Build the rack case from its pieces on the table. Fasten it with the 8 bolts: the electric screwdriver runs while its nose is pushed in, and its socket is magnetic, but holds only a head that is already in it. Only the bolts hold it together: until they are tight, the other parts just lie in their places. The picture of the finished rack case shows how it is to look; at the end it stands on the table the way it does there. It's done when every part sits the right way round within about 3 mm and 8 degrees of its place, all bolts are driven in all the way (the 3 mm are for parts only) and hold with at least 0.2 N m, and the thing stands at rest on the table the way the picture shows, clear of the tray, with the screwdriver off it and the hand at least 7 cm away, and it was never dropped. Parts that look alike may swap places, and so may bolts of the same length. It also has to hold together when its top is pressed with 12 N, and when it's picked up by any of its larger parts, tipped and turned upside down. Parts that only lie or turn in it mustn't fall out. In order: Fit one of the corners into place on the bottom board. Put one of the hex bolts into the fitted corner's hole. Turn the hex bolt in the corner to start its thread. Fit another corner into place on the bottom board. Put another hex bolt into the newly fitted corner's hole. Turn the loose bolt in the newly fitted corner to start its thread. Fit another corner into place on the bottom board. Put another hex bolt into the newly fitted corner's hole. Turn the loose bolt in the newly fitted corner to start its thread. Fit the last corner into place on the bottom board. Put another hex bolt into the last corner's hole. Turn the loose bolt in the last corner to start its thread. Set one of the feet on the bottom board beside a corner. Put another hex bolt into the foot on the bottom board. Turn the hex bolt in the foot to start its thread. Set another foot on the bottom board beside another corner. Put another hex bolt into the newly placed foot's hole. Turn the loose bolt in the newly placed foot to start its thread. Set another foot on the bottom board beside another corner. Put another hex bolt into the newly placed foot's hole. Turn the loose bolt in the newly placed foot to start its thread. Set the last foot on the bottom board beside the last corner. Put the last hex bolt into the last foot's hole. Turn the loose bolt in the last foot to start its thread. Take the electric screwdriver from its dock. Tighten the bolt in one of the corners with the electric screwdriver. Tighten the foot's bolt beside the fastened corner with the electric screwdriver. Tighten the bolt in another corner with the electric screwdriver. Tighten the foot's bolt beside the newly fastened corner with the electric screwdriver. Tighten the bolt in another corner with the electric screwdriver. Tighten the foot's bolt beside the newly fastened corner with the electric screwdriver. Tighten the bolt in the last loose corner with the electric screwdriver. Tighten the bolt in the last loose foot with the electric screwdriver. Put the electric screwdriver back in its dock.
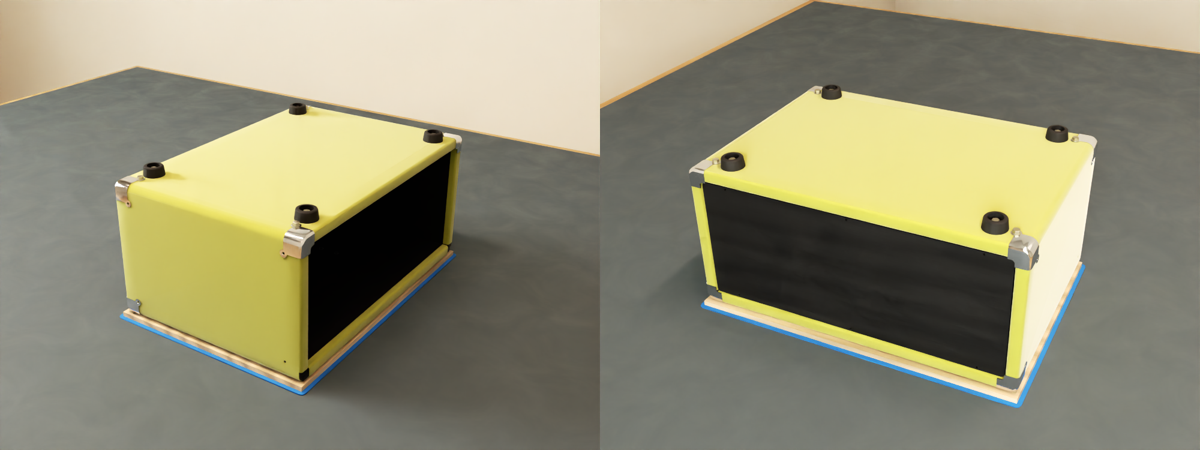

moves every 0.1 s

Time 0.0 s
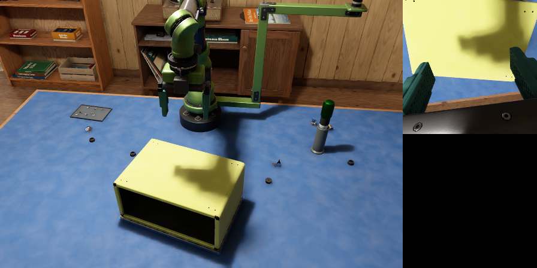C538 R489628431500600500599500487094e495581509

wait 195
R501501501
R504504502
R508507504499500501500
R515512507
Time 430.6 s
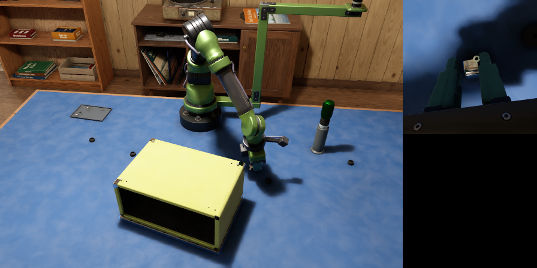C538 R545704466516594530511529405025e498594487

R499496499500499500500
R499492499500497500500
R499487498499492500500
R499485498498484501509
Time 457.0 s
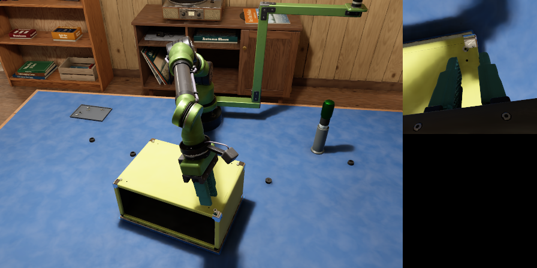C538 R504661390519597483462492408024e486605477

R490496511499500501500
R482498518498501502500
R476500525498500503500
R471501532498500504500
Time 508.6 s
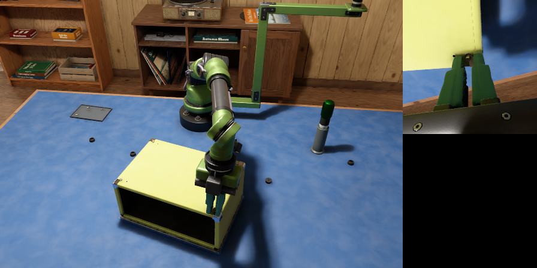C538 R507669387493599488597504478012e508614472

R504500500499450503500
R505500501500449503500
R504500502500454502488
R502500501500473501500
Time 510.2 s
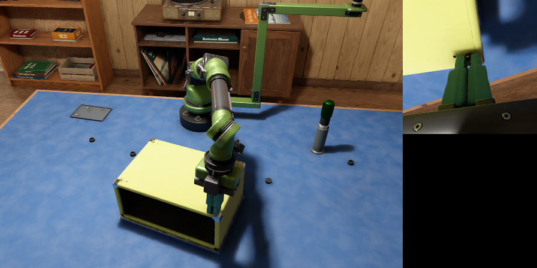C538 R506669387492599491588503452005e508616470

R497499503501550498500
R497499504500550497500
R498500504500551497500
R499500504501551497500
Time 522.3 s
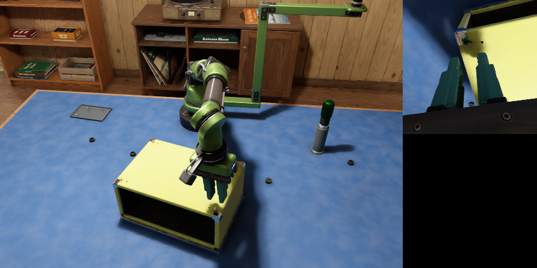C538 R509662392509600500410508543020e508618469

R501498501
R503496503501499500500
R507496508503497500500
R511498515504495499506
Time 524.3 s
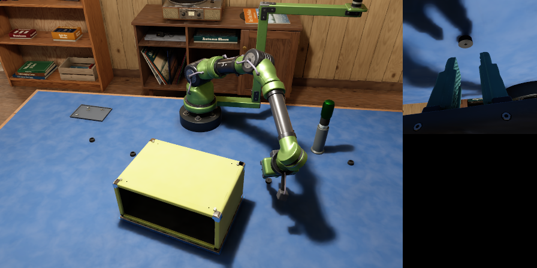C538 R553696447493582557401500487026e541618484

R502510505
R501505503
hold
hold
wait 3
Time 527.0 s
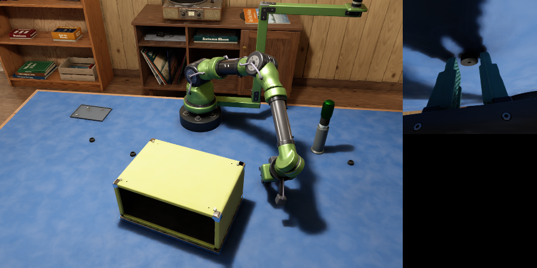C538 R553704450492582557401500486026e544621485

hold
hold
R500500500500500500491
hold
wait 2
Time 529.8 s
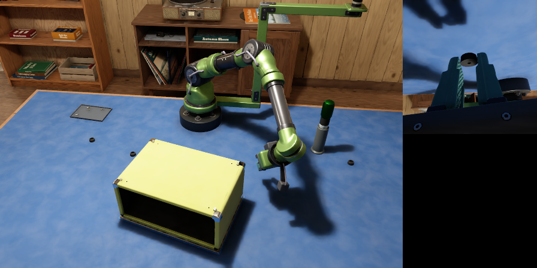C538 R547689453483580557405503468020e541612488

R468459509508471497500
R462463509512466497500
R459467510516462497500
R457471510519459496500
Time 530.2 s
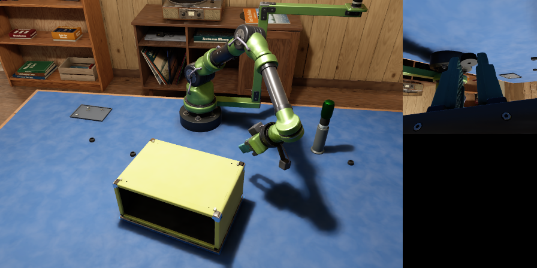C538 R530673457457571556434518427020e535602492

R457474507523458496500
R458477504526458497500
R460479501528459497500
R464482499530461498500
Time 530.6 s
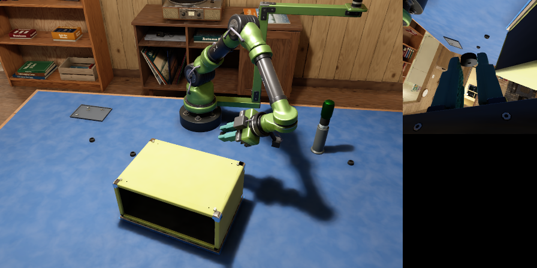C538 R512663458430555545488553416020e530596497

R468484496532463499500
R472485493534464501500
R475485491535465502500
R479485489536467503500
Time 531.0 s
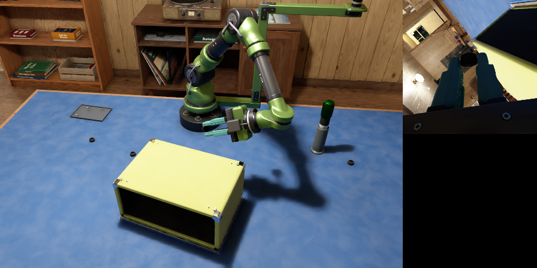C538 R501657455410536525523587457020e529593501

R483486487536468505500
R487489485537469507500
R491493483538471509500
R494496481537472512500e497498501
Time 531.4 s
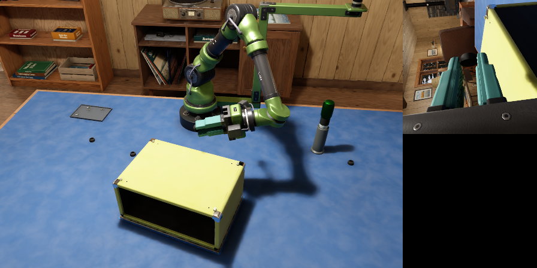C538 R496653449402519497518596521020e529590504

R498499481537473514500
R502501480537474516500
R506504480537474518500e500500501
R509506481536475520500
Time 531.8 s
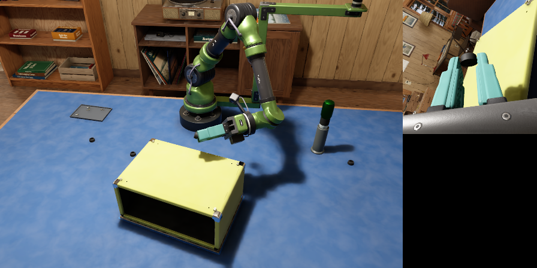C538 R497654440407506465478568570020e529590505

R513508483534476522500e502501500
R516512484532477524500
R518516486529478524500e504505494
R518518490524482522500
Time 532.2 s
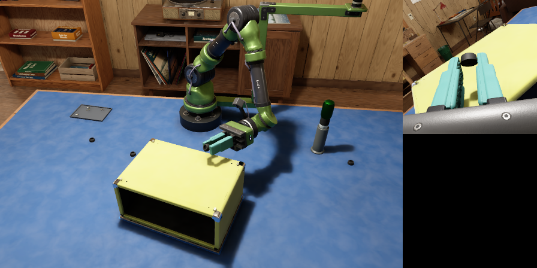C538 R504660433423499437438517576020e530591504

R513518493516488516500
R508516496509492509500
R504512498504496504500
R502507500
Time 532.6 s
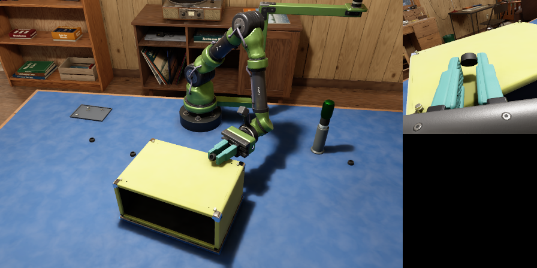C538 R507666432429498429429499571020e534595501

hold
R500500500500500500507
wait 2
R500500500
hold
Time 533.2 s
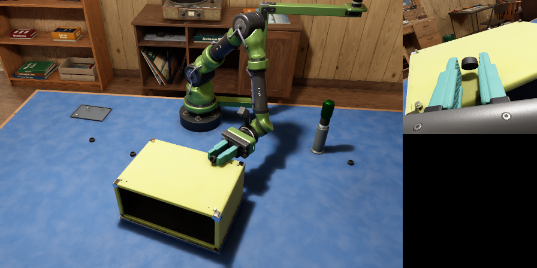C538 R507666432430498429429499571027e535596501

hold
hold
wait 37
R502499501500500499500
R504497504
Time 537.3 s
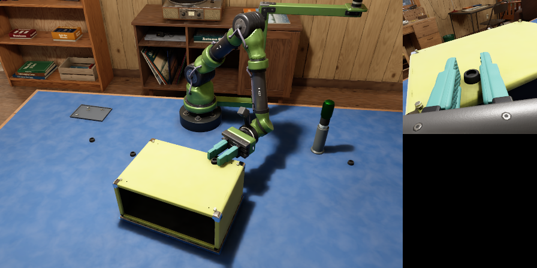C538 R508666432429498429429500571027e534595501

R506494506501500496500
R507492506503501490510
R504492504506502482500
R501493502508503475500
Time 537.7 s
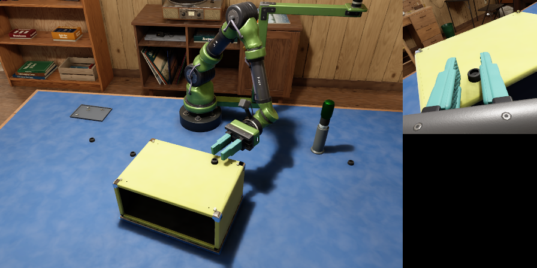C538 R510663434429512430431507572027e527589506

R498495499510505471500
R497496497511507468500
R498496497511509468500
R499495498511510470500
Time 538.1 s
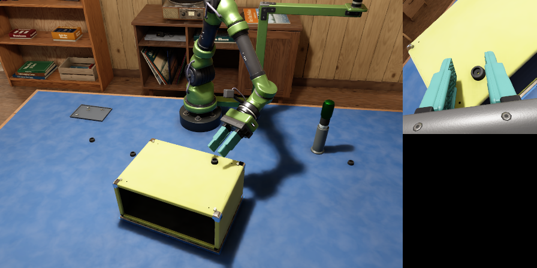C538 R509661433438553442446525581037e511580516

R500496499512511471500
R500497499512511472500
R500498499513513473500
R500498500514515474500
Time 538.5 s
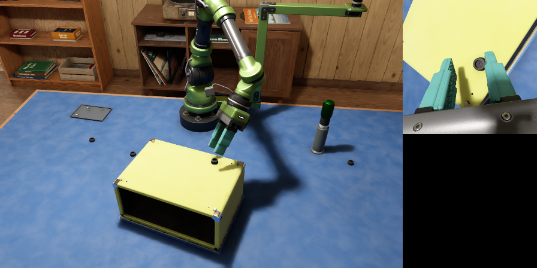C538 R509659433459584464473527593037e505578519

R501499500515516474500
R502498500516516474500
R502500500515514477500
R501502500513512482500
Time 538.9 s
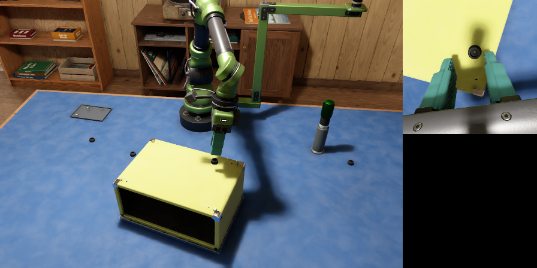C538 R509658433488599490503510599037e502580512

R500504501509508488500
R500506501505504494500
R500505500502502498500
hold
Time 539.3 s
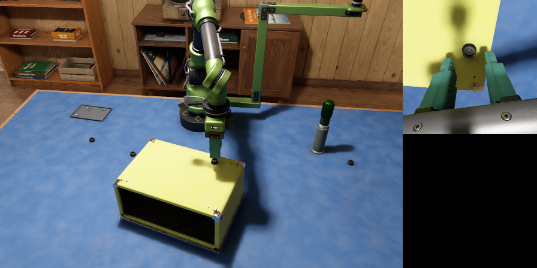C538 R509661433500600500512500599037e500581507

R500501500
hold
hold
hold
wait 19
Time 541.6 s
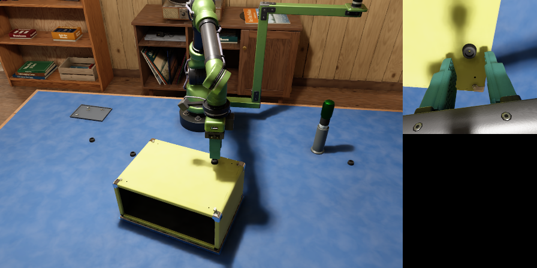C538 R509661433500600500512500599037e500581508

R500503500500500500490
R499509499
R499514499
R499515500
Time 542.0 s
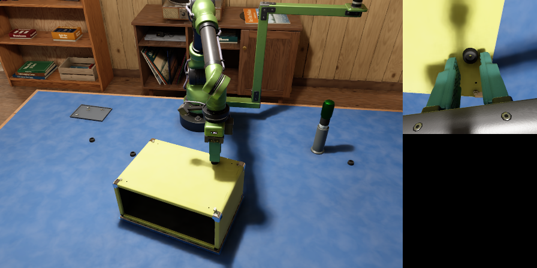C538 R509665433500600500512500599027e500582506

R499514500
R499512500
R500508501
hold
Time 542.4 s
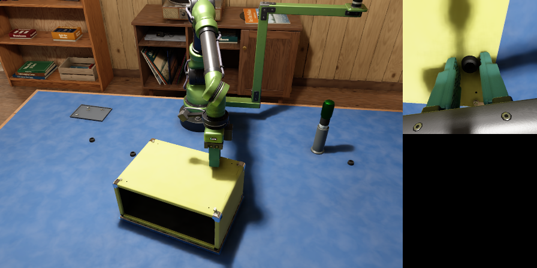C538 R509669433500600500512500599027e500583505

R500501500
R500500500500500500490
hold
R500500500
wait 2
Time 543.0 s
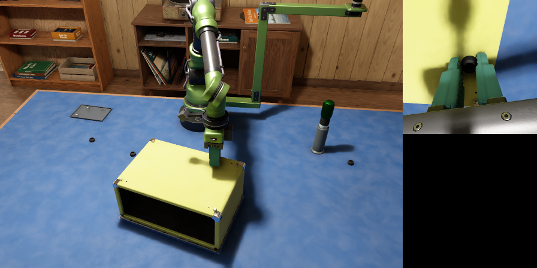C538 R509669433500600500512500599020e500583505

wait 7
R500498500
R501495500
R506491499
R512487498
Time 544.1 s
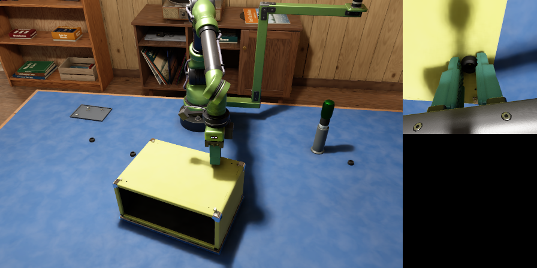C538 R510667433500600500512500599020e500582505

R517485498
R521485498
R520489498
R516494498
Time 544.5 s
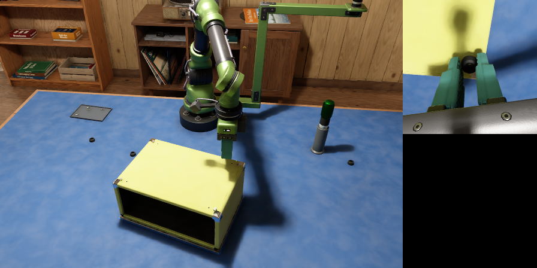C538 R518661432500600500512500599020e503582505

R511499499
R505502499
R502502499
hold
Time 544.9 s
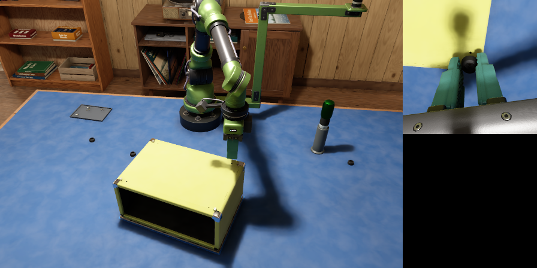C538 R521661431500600500513500599020e503583505

hold
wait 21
R500506500
R500517500
R500521500
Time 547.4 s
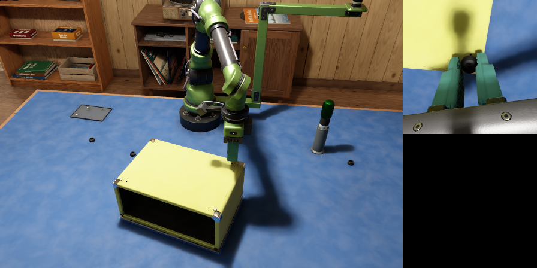C538 R521665431500600500512500599020e504583504

R500515500
R500508501
R500504500
R500502500
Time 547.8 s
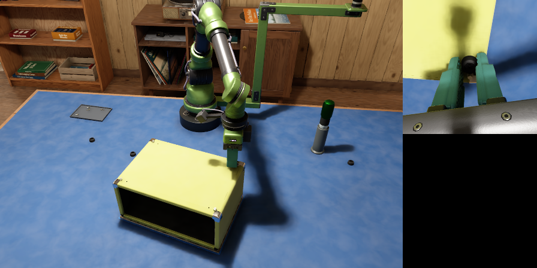C538 R521669431500600500512500599020e504584502

hold
hold
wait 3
R500500500501500500507
hold
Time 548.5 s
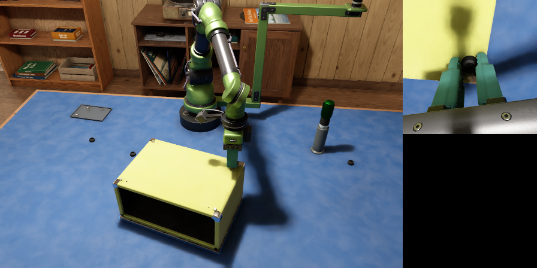C538 R521669431500600500512500599020e504584502

hold
hold
hold
hold
R500499500
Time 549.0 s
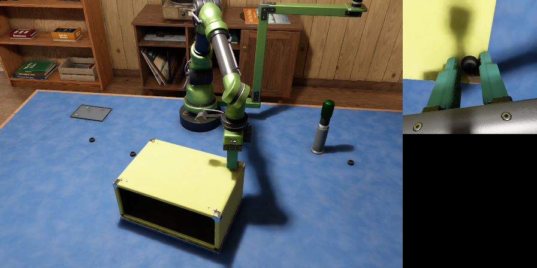C538 R521670431500600501512499599027e504584502

R500497500
R500494500
R500491500
R501488500
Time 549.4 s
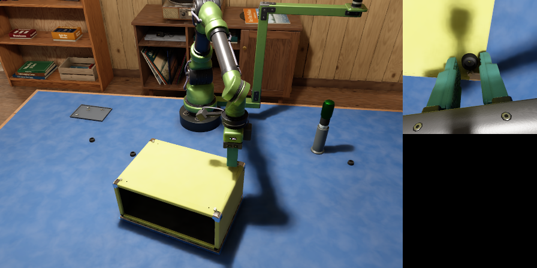C538 R521667431500600500513500599027e504584503

R504483499
R505483499
R503490499
hold
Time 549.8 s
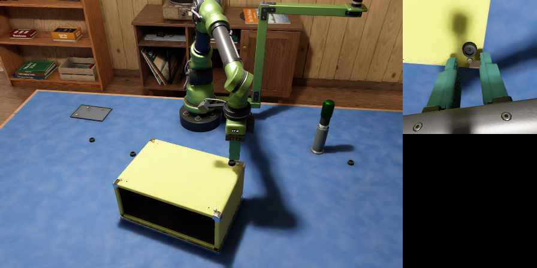C538 R522661431500600500513500599027e504583504

hold
hold
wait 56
R499499500
R498498499500501500500
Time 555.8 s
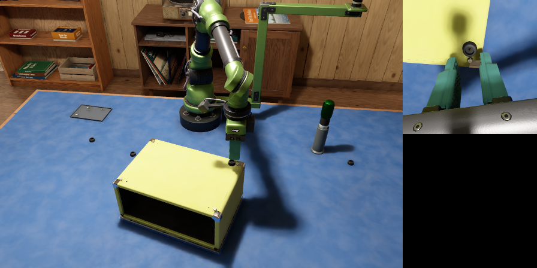C538 R522661431500600501513499599027e504583504

R493497498499504500500
R486498497499507500500
R474498497499512500500
R463500496498518500484
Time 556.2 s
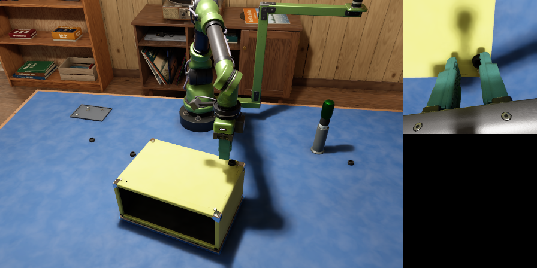C538 R514660430500600499527501596027e502583505

R455501496498522500500
R449502497498525500500
R446503499497526501500
R445503502497526501500
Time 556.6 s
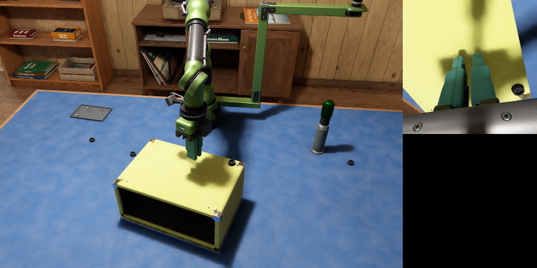C538 R491661429498600495560505580011e498582507

R445502506498526501500
R446502509498527501500
R447502513497527501500
R447501516497527501500
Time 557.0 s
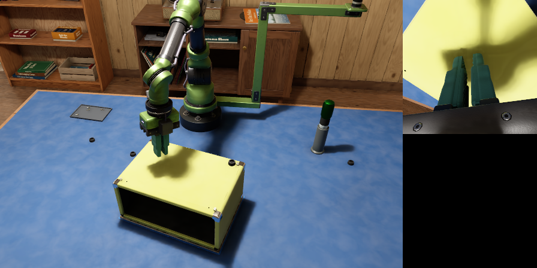C538 R468662434495600493587508549011e494581509

R449503519497527501500
R450504521497527501500
R451506524497526501500
R452508526497526501500
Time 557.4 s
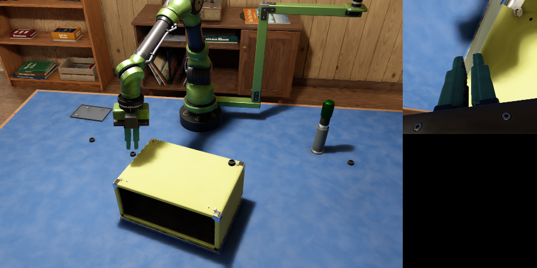C538 R446664445490599491599511510011e490580512

R454510528497527501500
R455512530497527501500
R457514532497526502500
R458515533497526502500
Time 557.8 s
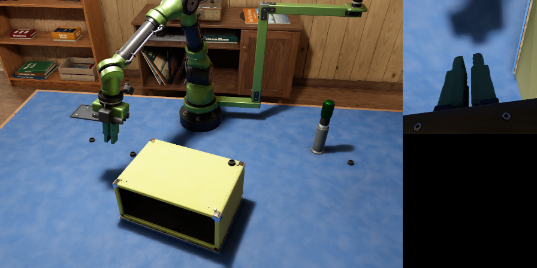C538 R427670458485598491594512470011e487580513

R459514535497526501500
R460513537497526501500
R462514538497526502500
R463515540497526502500
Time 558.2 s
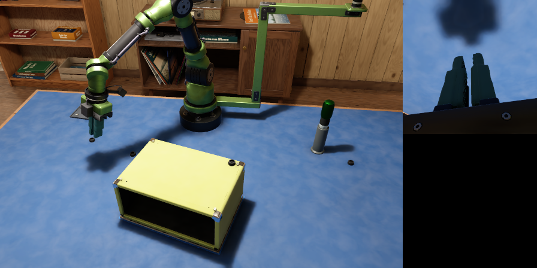C538 R410676475480598494575511435011e482581512

R465514541497526502500
R467513542497526502500
R468512543497525503500
R469512544498525503500
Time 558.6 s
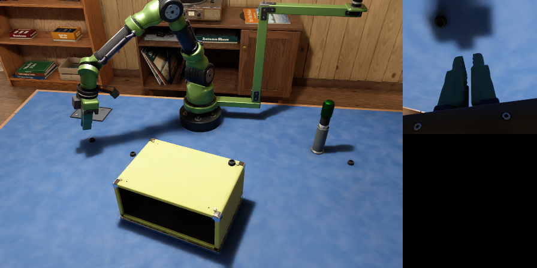C538 R396682494475597498544510411011e475584511

R470512544497524502500e482510492
R470512545497524503500
R471511546497524503500
R472510547497523503500
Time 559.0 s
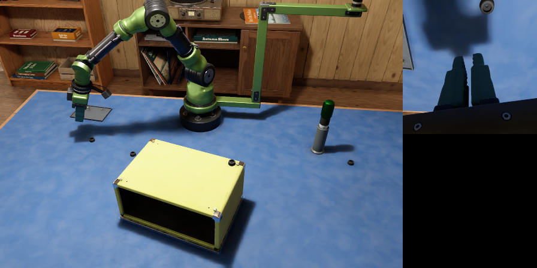C538 R383687514472596504509506401011e466588508

R473510548498522503500
R473510548498522503500
R476510547498521503500
R479511545498519503500
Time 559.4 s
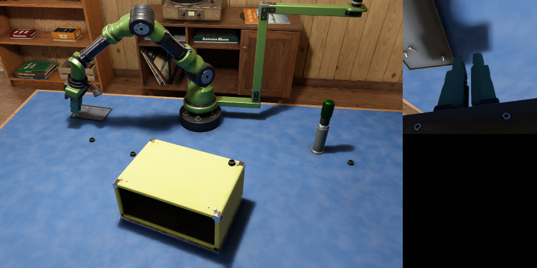C538 R373691535470595510476503403011e454594510

R483512539498516503500
R486512532499513503500
R491511521500508502500
R495510512500504501500
